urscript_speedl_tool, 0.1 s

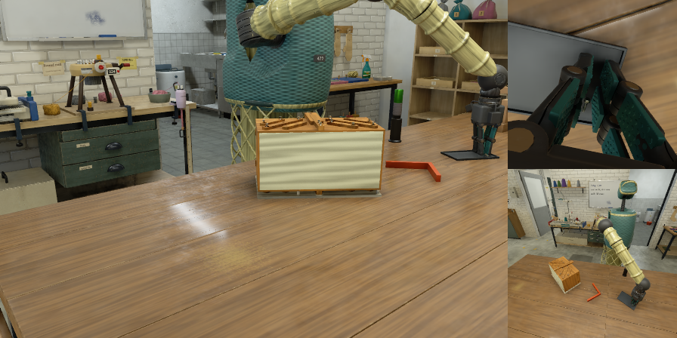R 754 366 1437, 0 100 2, 100 0 8, 12. Base. Camera 387, 0 29 96, 100 1 0

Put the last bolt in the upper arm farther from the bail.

speedl(in_tool([0.000, 0.000, 0.000, 0.00, 0.00, 0.00]), a=5)
rq_move(228)
set_base([0.000, 0.000, 0.00])
